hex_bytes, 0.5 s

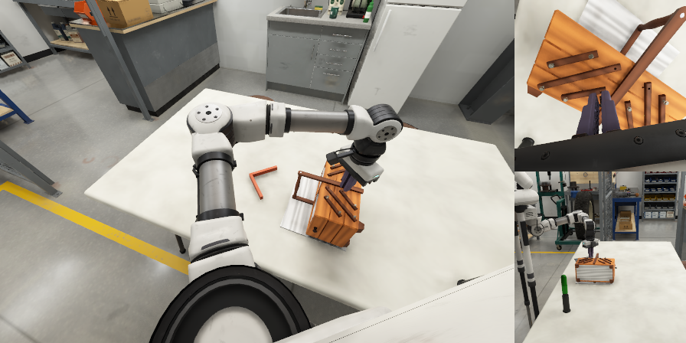R 269 475 355, 1 100 0, -39 0 92, 6. Base. Head -16 49. Camera 668, 0 76 65, 100 0 0

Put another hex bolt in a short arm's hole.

80D80889F800800800F7F800800800800800
